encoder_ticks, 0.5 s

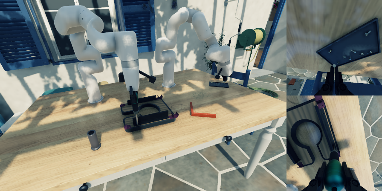R joints 2 13 28 106 -7 62 -38, 526 -89 202, 0 0 -100, 94 -34 0, 36. L joints 0 15 -56 143 -19 13 -112, 287 734 68, -9 38 -92, -97 -25 -1, 2. Camera 1072 -183 487, -86 22 -46, 29 95 -8
2070,2201,2364,3258,1966,2756,1618,36,2043,2224,1408,3676,1836,2201,774,2

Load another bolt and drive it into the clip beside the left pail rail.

2070,2202,2363,3271,1966,2742,1619,0,2239,1891,1322,3696,1565,2487,999,0
